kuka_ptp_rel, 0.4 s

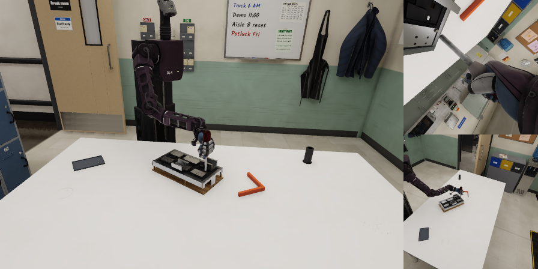R joints 34 16 -42 66 -46 -57 -6, 644 -238 184, 40 -91 -13, 89 42 -18, 0, tips 30 53 87, 16 29 60, 5 27 60, -7 24 57, -18 24 54. Torso joints 776. Base. Camera 1309 -827 671, -68 61 -41, 66 75 2

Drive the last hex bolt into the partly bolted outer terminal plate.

PTP_REL {A1 0.19, A2 0.79, A3 0.67, A4 3.28, A5 2.06, A6 -1.42, A7 -3.15}
